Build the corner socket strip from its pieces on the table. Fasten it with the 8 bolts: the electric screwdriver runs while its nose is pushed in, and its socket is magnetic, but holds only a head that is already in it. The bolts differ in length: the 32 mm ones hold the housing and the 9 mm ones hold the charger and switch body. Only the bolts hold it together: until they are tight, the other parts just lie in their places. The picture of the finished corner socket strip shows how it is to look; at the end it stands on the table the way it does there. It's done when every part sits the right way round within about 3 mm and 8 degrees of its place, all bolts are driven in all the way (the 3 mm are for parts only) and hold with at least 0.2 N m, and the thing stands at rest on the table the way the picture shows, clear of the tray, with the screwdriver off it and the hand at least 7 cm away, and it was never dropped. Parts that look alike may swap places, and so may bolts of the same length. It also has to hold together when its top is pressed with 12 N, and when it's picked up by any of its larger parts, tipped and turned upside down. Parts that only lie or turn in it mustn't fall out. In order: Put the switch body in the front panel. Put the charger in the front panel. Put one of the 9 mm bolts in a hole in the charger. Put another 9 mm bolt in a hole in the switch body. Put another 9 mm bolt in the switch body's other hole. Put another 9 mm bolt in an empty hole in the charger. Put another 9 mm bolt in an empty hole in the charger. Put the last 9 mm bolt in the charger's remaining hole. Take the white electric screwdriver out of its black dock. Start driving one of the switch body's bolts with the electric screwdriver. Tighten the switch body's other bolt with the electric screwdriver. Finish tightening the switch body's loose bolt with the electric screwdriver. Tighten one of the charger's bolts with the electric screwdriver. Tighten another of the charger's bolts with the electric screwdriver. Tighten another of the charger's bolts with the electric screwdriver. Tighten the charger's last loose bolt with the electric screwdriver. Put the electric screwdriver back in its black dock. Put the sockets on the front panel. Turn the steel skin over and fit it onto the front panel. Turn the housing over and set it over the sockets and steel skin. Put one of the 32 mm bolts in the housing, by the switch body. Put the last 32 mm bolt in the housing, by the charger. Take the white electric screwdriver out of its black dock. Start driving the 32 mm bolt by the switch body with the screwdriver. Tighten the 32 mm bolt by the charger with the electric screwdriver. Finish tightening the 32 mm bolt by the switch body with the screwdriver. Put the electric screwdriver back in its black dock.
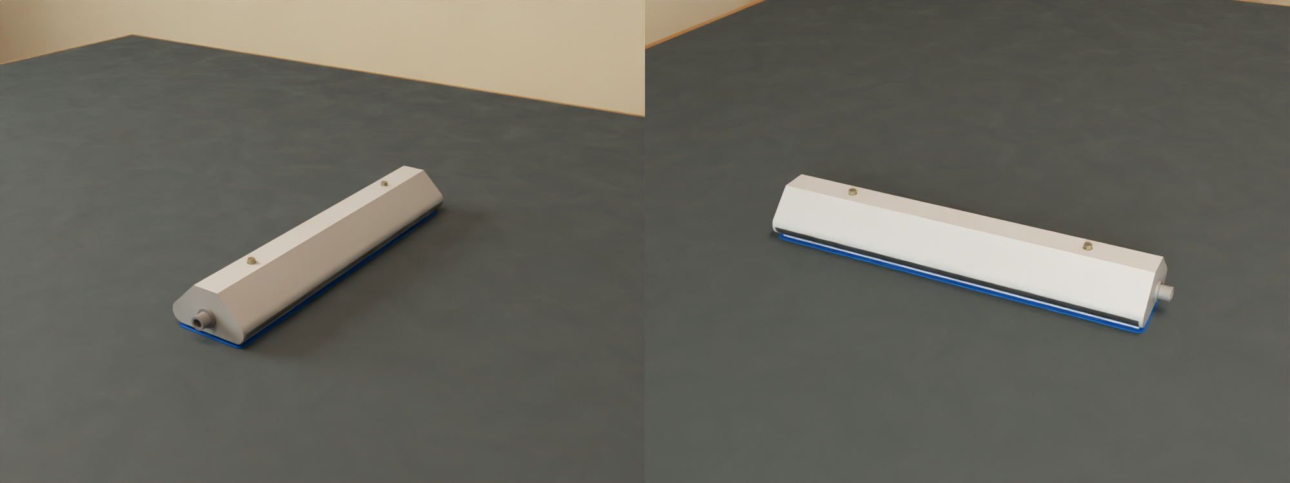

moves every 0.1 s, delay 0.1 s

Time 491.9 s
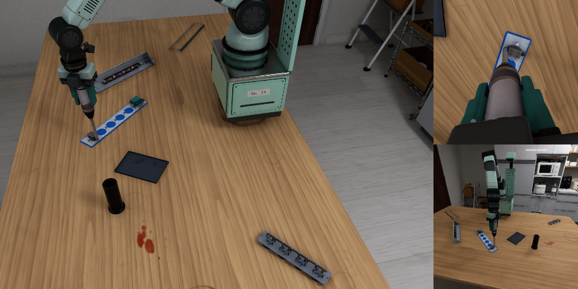C545 R400676474500600501400500506036e456568508

R500502500
R500503501
R500504501
R500506501
R500506501
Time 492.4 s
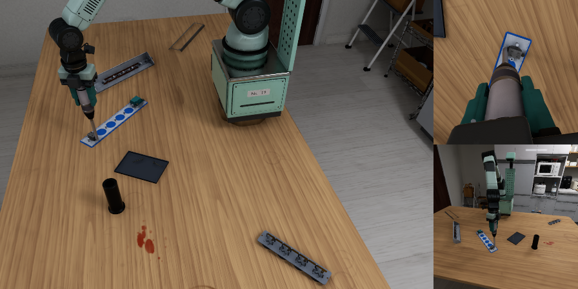C545 R400677474500600501400500506036e455568508

hold
hold
hold
hold
hold
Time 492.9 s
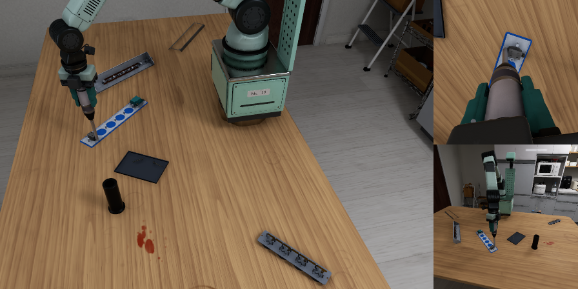C545 R400677474500600501400500506036e455569508

hold
hold
hold
hold
hold
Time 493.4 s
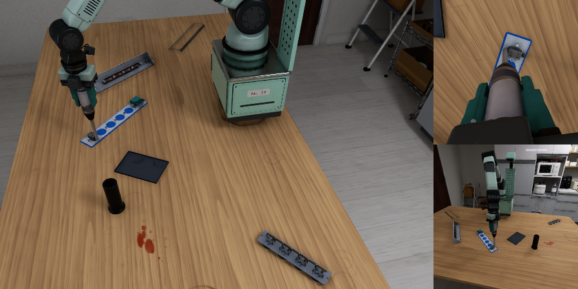C545 R400678474500600501400500506036e455569508

hold
hold
hold
hold
hold
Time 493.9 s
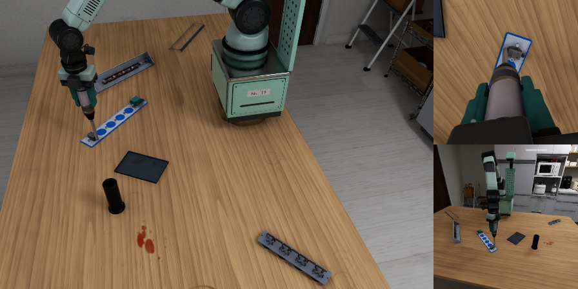C545 R400678474500600501400500506036e455569508

hold
hold
hold
hold
hold
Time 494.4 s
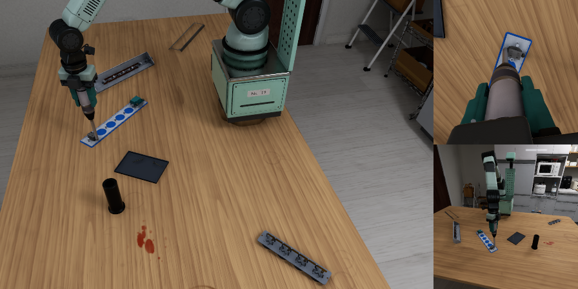C545 R400678474500600501400500506036e455569508

hold
hold
hold
hold
hold
